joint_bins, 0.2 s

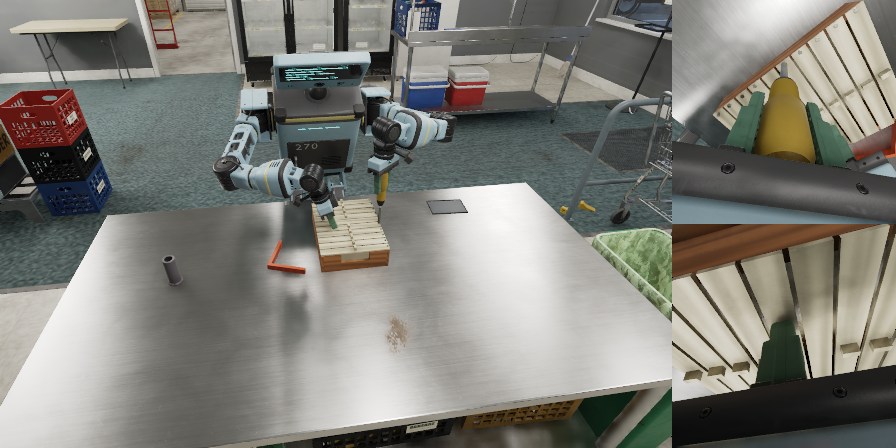R joints 108 20 -77 92 -96 79 -21, 526 5 852, 1 34 -94, -100 0 -2, 0. L joints 128 35 -79 96 -83 104 103, 525 169 989, 0 0 -100, 65 -76 0, 37. Torso joints 349. Base. Camera 1625 -145 1681, -79 11 -60, 14 99 0

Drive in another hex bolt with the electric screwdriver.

128 128 128 128 128 128 128 0 127 128 128 128 127 127 128 63 128 128 128 128
